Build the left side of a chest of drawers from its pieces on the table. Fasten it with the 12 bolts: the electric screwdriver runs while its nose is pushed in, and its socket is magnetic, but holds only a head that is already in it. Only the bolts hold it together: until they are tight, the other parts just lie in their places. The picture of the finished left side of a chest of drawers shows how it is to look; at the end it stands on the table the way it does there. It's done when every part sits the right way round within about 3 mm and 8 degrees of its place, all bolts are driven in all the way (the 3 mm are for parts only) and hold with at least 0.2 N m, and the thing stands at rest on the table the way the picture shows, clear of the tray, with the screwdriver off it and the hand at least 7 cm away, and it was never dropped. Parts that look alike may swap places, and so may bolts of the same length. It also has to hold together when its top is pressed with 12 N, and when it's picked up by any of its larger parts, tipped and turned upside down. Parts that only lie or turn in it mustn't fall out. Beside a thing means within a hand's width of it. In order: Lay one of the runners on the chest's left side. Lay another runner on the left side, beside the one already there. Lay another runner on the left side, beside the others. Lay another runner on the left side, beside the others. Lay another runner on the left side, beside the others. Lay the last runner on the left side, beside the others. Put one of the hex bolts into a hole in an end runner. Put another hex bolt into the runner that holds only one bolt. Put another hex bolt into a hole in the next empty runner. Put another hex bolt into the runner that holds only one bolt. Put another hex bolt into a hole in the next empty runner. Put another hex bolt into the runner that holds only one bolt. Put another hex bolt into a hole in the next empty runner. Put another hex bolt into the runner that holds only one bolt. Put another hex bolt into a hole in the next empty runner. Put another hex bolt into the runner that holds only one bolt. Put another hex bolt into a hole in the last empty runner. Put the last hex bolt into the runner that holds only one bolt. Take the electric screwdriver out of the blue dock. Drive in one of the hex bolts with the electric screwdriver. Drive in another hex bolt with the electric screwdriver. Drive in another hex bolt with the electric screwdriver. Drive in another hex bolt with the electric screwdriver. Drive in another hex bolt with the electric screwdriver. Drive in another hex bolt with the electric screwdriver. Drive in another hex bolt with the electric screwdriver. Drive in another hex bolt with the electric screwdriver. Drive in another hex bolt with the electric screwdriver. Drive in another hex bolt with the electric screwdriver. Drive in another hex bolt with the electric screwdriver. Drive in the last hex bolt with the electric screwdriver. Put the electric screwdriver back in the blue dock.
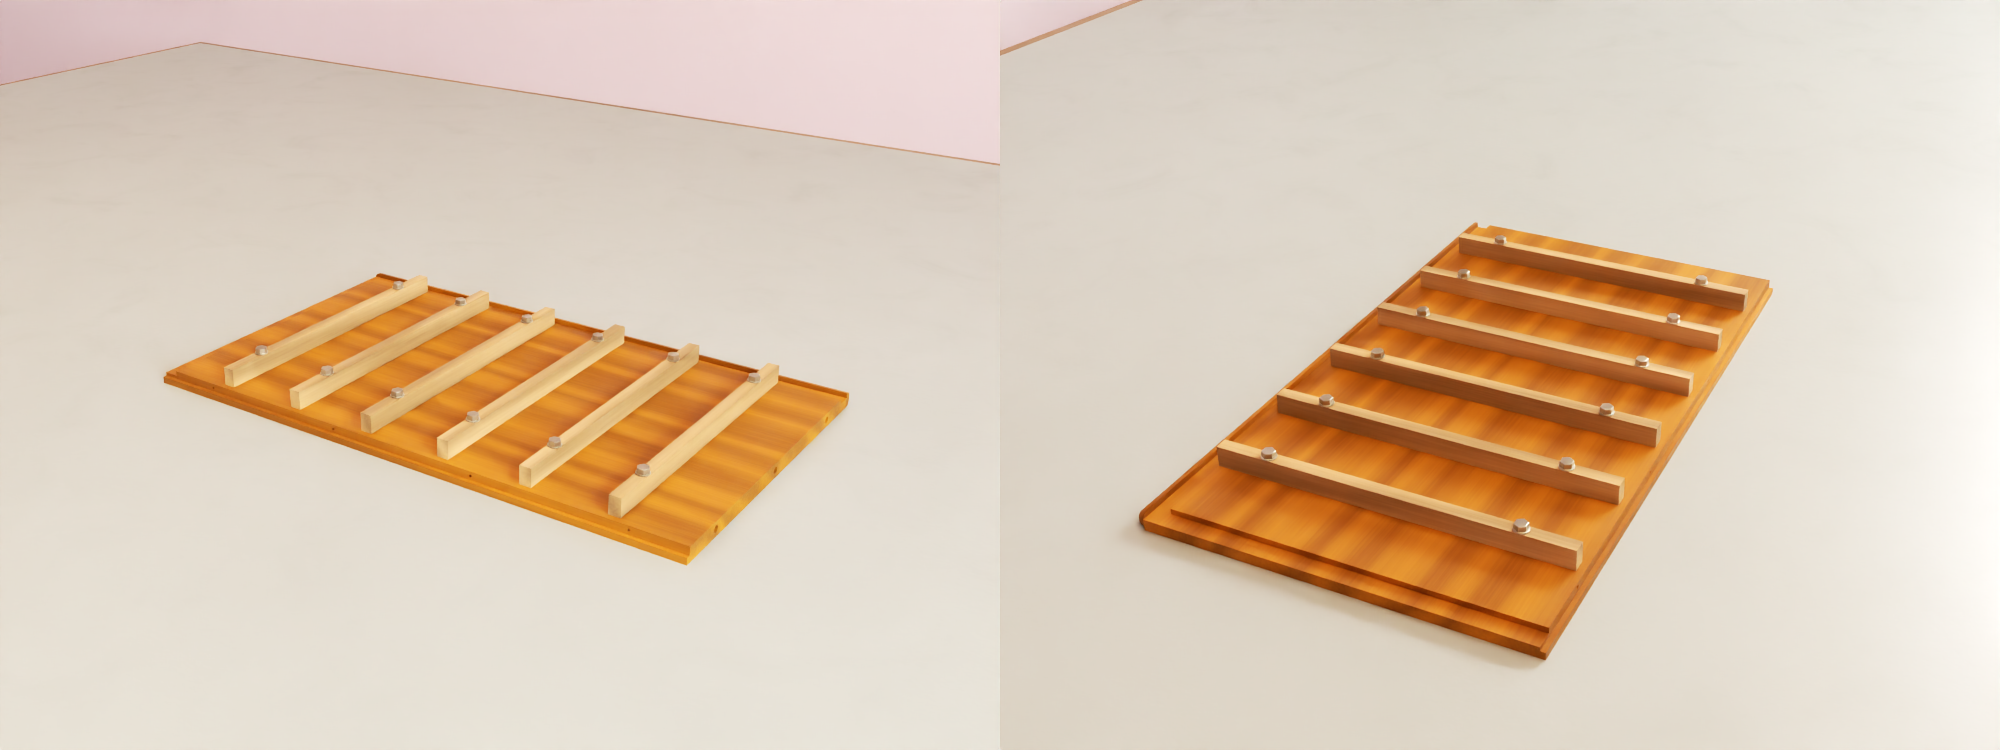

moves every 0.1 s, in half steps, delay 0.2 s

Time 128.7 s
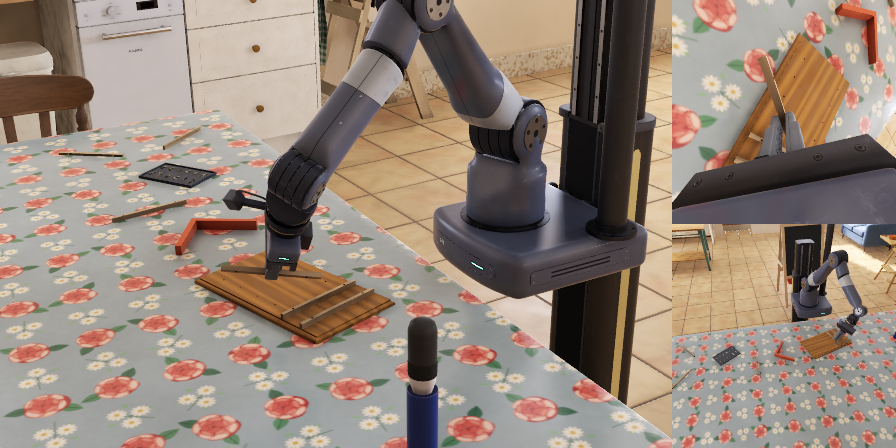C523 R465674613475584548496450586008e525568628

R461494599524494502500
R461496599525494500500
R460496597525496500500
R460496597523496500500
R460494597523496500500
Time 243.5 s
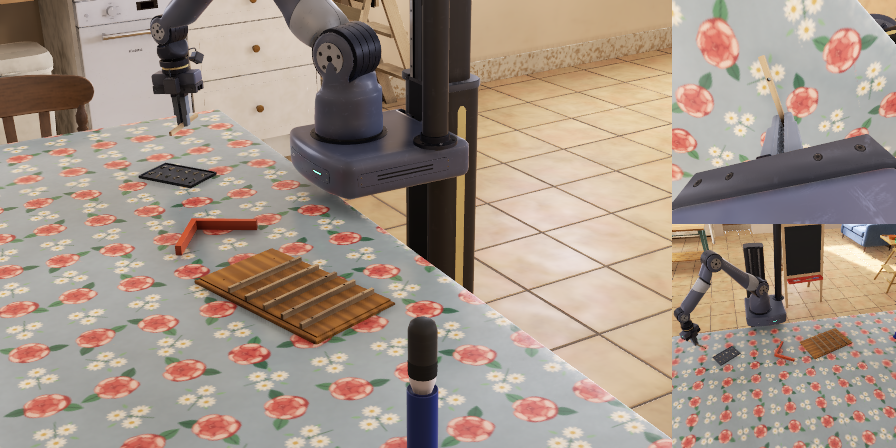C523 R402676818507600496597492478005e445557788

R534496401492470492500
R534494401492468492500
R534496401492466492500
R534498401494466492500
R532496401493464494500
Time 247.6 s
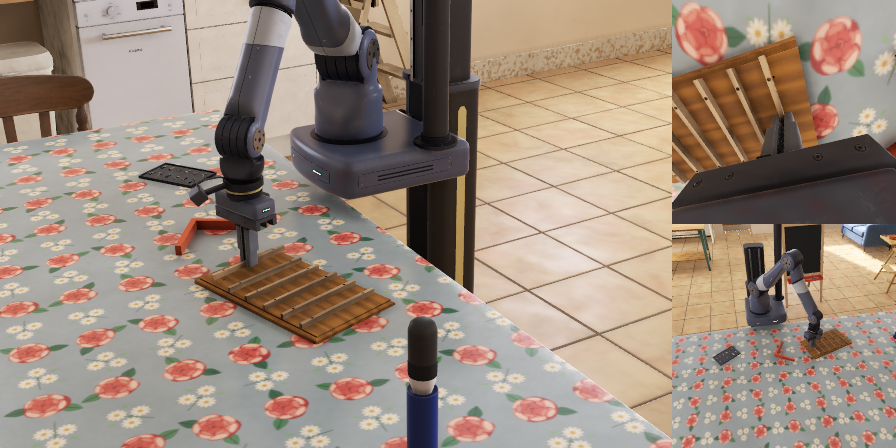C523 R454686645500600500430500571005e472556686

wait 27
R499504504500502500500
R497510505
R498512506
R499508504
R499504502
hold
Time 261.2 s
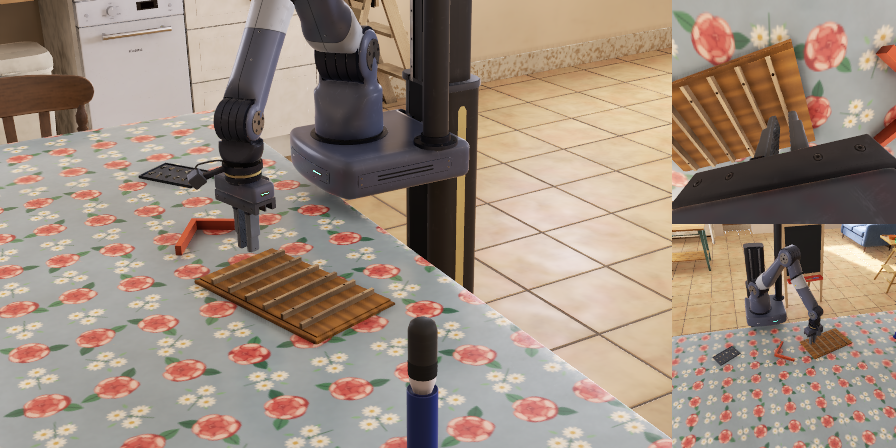C523 R454679645500600500431500572016e474551690

B488528500
B482539500
B478547501
B477549501
B479546500
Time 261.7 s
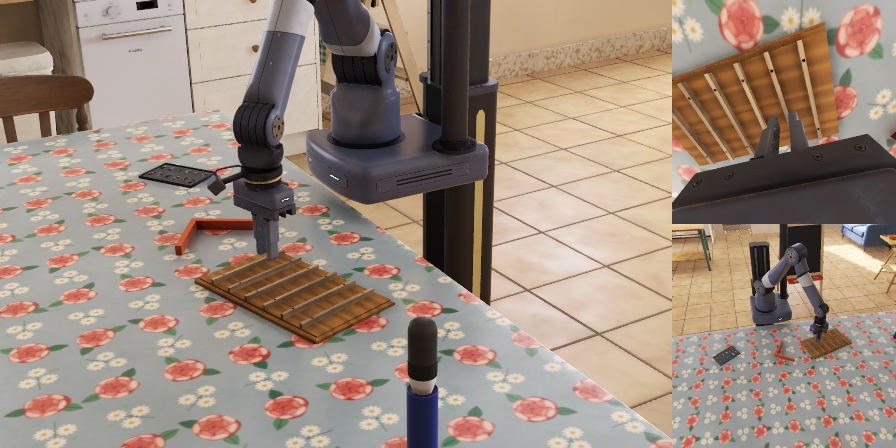C523 R465679636500600500431500572016e483551683

B483539500
B488527500
B494513500
hold
hold
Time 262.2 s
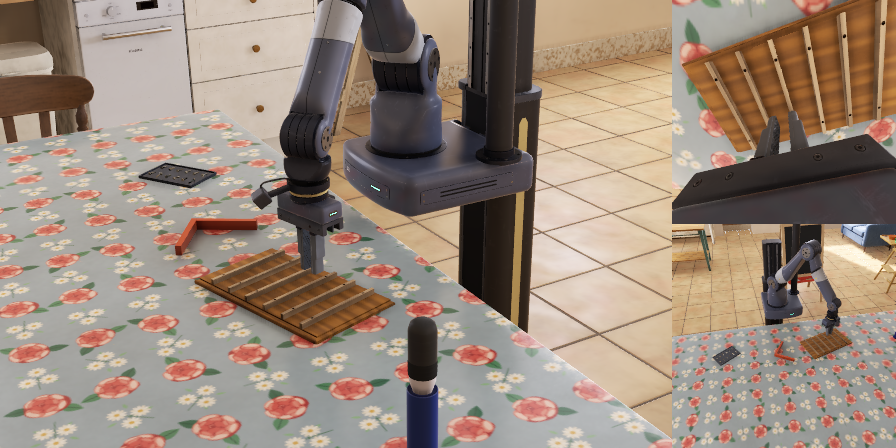C523 R483679621500600500431500572016e502551667

hold
hold
hold
hold
hold
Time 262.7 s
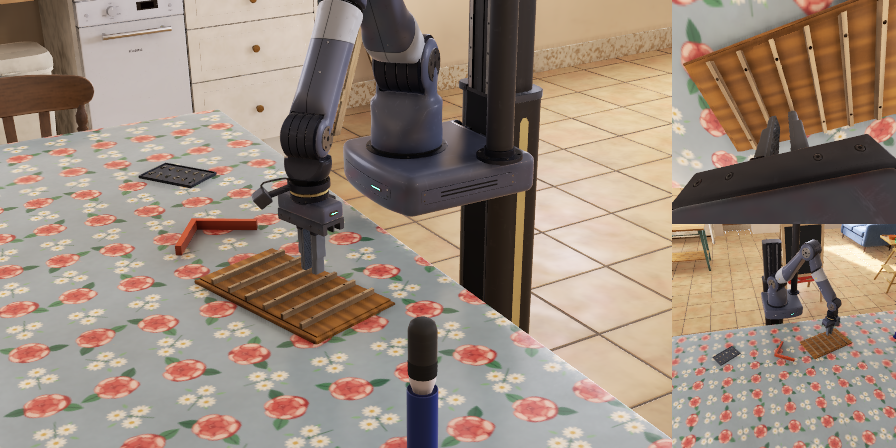C523 R483679621500600500431500572016e503551667

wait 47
R499494504
R496490509502500501500
R486486523504498499500
R475486539506496500500
R464488557511494499500
R456492573515494498500
R449496582517494498500
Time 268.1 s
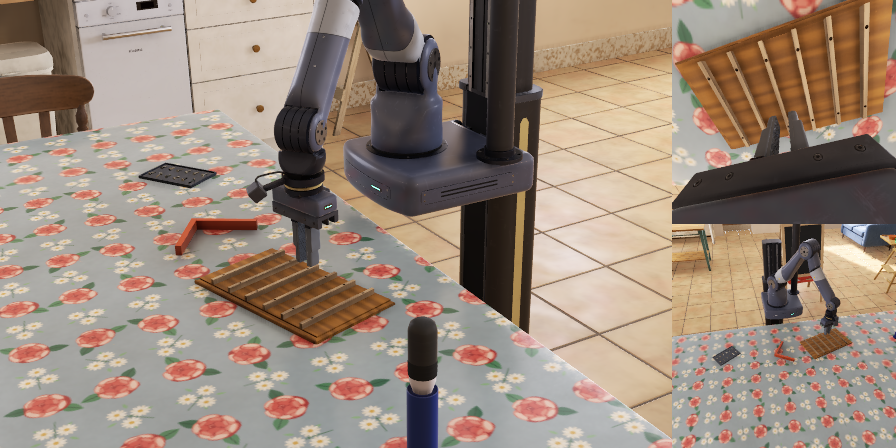C523 R480676626500600503430498571016e502549670

R446498587518494496500
R445498589518494494500
R444496589518496494500
R445498589518498496500
R445500591516498494500
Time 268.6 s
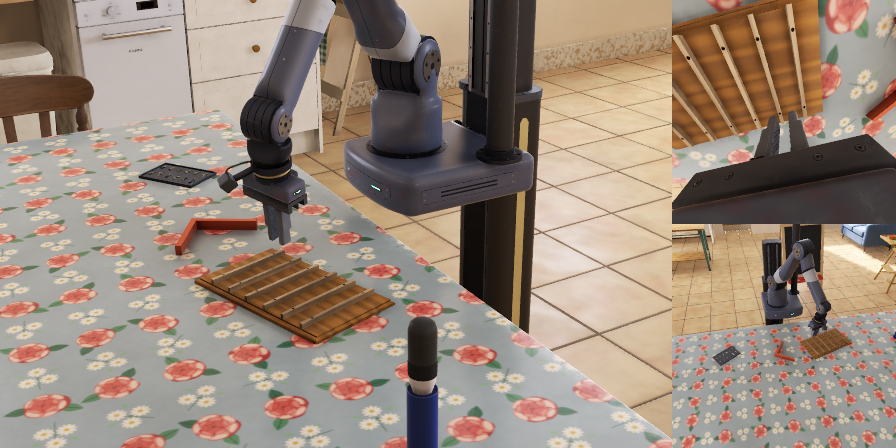C523 R467675648504598518426491566016e493548676

R445500589514498493500
R444500589514498493500
R446500587514500493500
R444500587513500491500
R445500585512500493500
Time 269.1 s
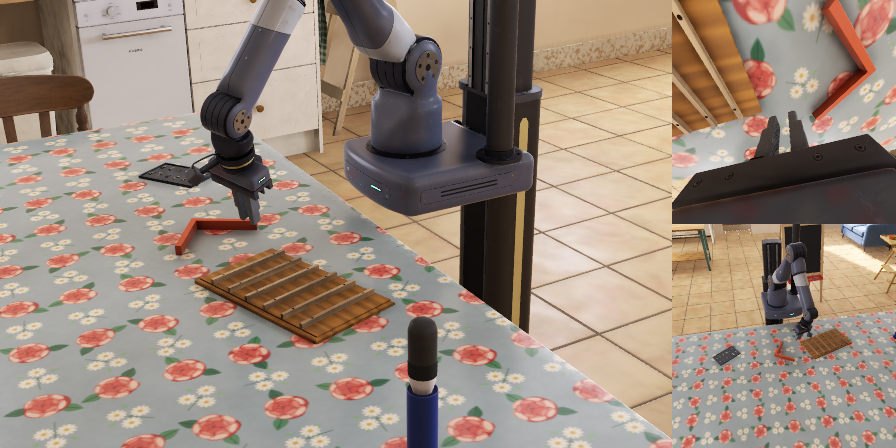C523 R452675672509594532424487563016e482550684

R447500585510500492500
R446500587510500492500
R445500589510500492500
R446498587510500492500
R445500589508502494500
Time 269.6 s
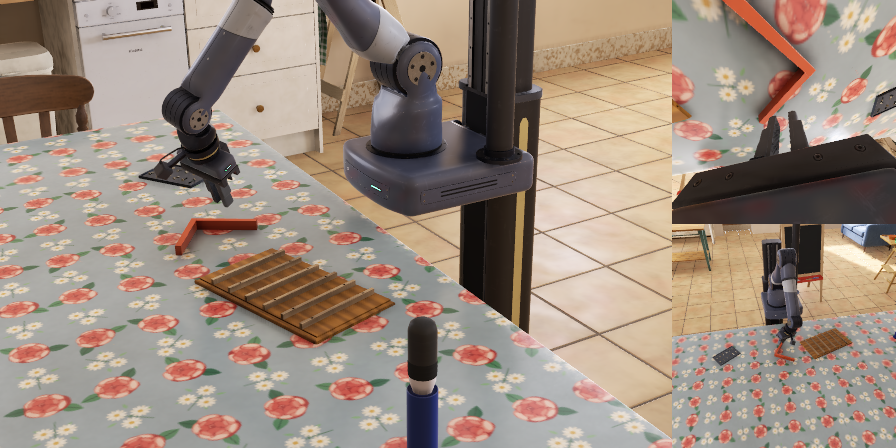C523 R437676696517590541423487562016e470554694

R446500587508502494500
R447498585508500494500
R447498585508498494500
R447500585508498494500
R448502586507500496500
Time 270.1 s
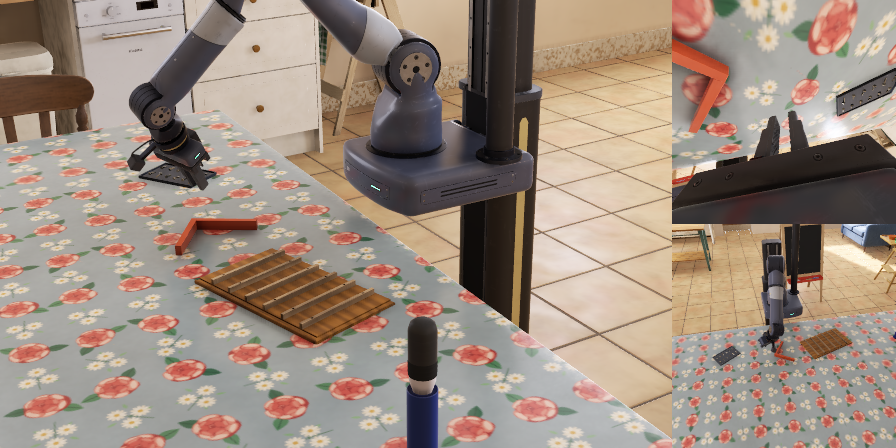C523 R422676720525585547422488562016e460561706

R448500586507500496500
R447498585509498496500
R447496585509498496500
R447494585507500498500
R447496585507500498500
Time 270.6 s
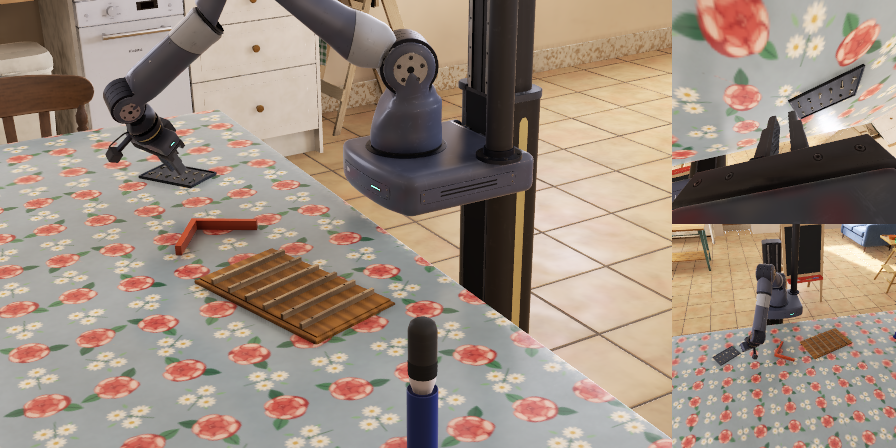C523 R408676744529580553421488561016e451570718

R449500584509498498500
R452504580508498500504
R460512564508500500500
R470524550
R484532529504498501497
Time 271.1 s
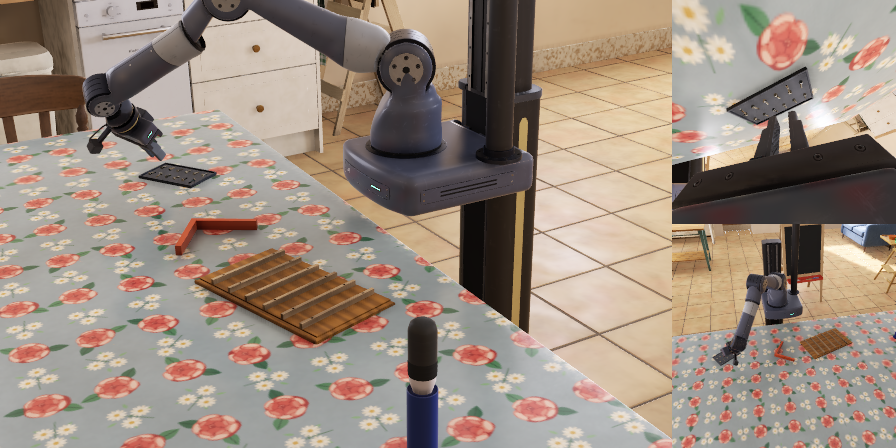C523 R393676767531575558421486560016e444583729

R494532513
R499524502
R502516501
R502506499
hold
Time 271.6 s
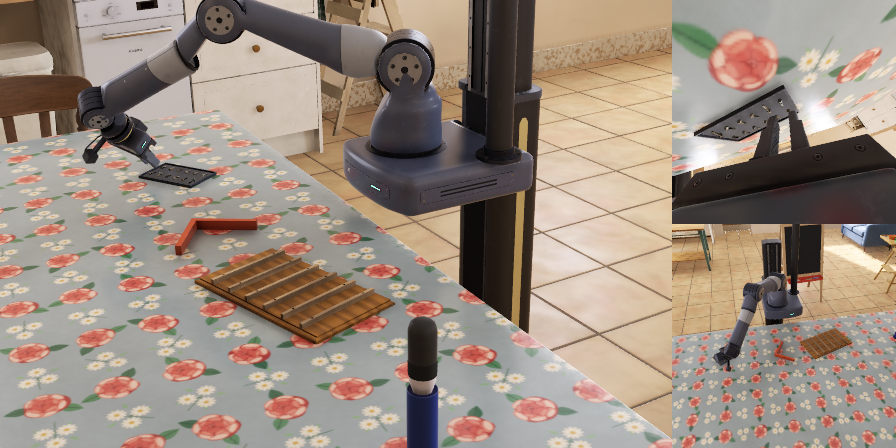C523 R389684774531573561421485559017e441594732

hold
hold
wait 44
R499500502500500500496
R499504504500502500500
R499510504
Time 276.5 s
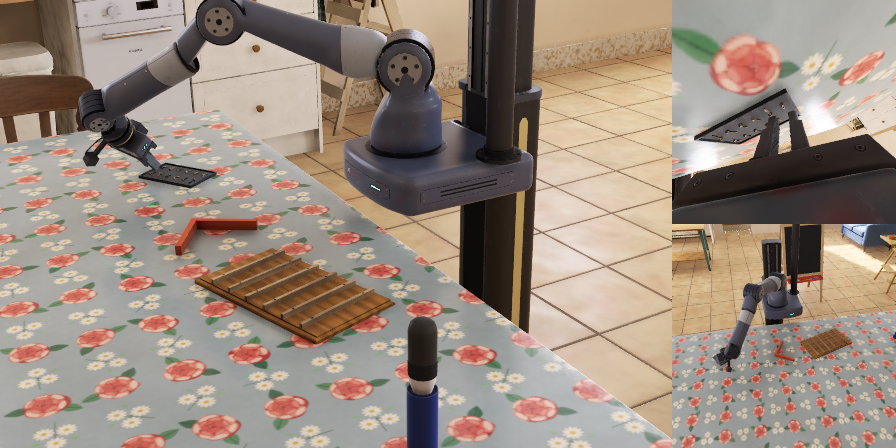C523 R389684774531573561421485559017e441594732

R499512504
R499512504
R499510502499500502500
R502506501499500502503
hold
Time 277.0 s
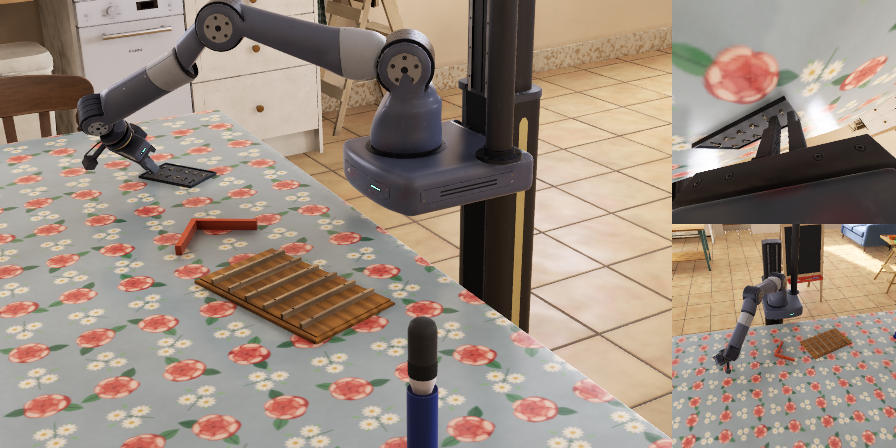C523 R388687775531573560421485559013e440597733

R504500499500500500496
hold
hold
hold
hold
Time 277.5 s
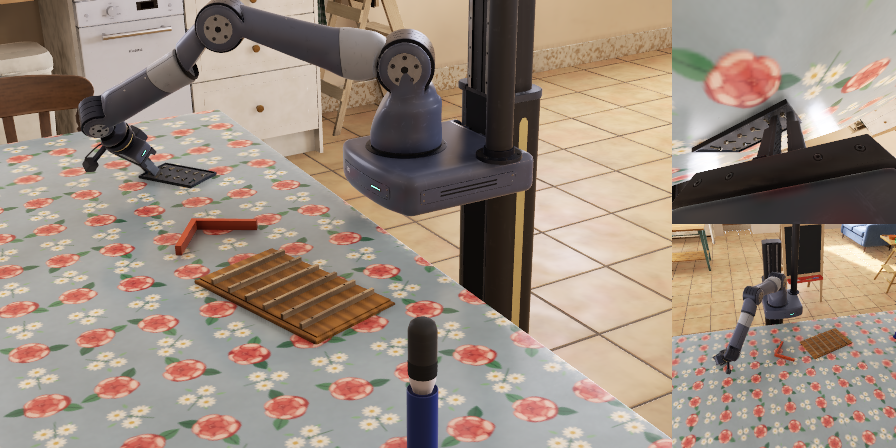C523 R388688775531574560421484559011e440597733

hold
hold
hold
hold
hold
hold
hold
hold
R502500501
hold
hold
R502500501500500500489
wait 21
R501496502
R501488502
R504474499
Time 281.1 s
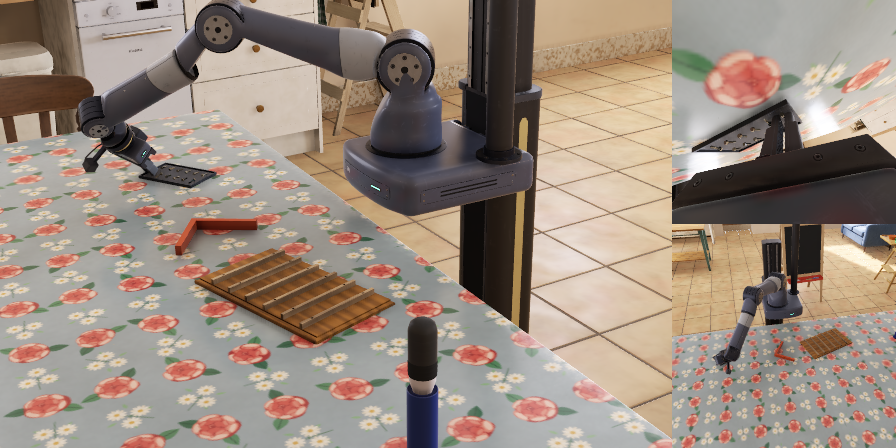C523 R388688775531573560421484559006e440598733

R508462492501502502500
R513458481505508505500
R523462467508512508500
R535470447510516515500
R546480429515520521500
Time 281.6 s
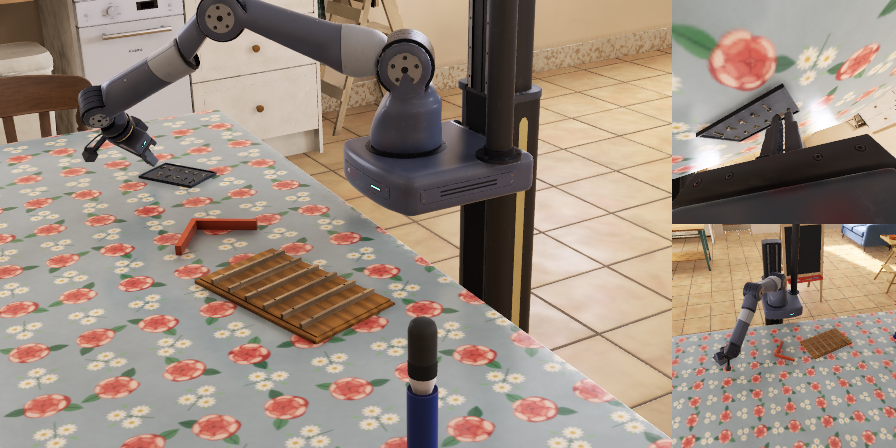C523 R390681773531573561423482561006e442591732

R552490421517524523500
R557496418516524527500
R559496418515522529500
R557494416517520531500
R558494414516520533500
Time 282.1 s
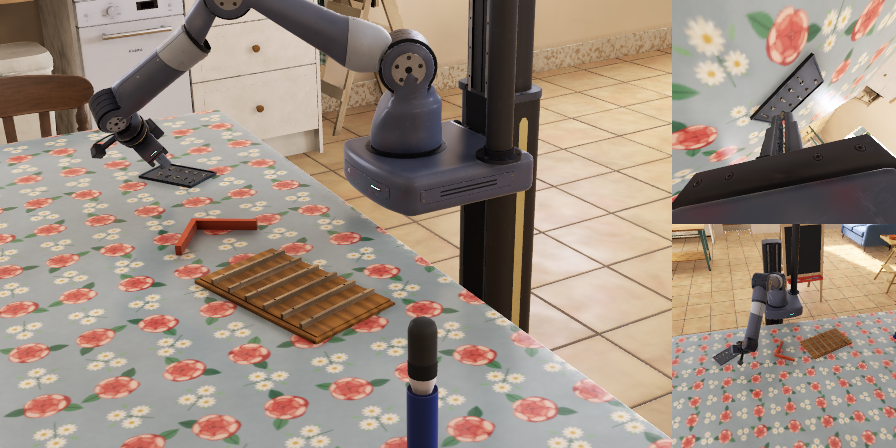C523 R403677752528570566444456570006e448576716

R557496416514520535500
R556496420512518534500
R554494419511516536500
R554494419508514539500
R554496421506514541500
